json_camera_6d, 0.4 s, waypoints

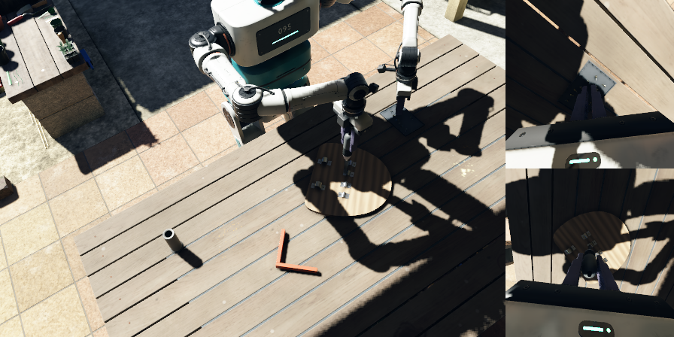R 317 -81 1369, 12 57 81, 51 67 -54, 31. L 566 -226 1610, 15 58 80, 21 -81 54, 9. Base. Camera 1287, -12 -57 -81
{"right": {"position": [0.317, -0.081, 1.369], "rotation": [0.852, -0.479, 0.210, 0.509, 0.669, -0.542], "gripper": 0.031}, "left": {"position": [0.566, -0.226, 1.610], "rotation": [-0.965, -0.087, 0.249, 0.214, -0.812, 0.543], "gripper": 0.009}, "base": [0.000, 0.000, 0.000]}

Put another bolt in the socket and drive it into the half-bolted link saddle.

{"right": {"position": [0.319, -0.081, 1.369], "rotation": [0.852, -0.479, 0.210, 0.510, 0.668, -0.542], "gripper": 0.022}, "left": {"position": [0.566, -0.224, 1.614], "rotation": [-0.960, -0.105, 0.261, 0.235, -0.810, 0.538], "gripper": 0.009}, "base": [0.000, 0.000, 0.000]}
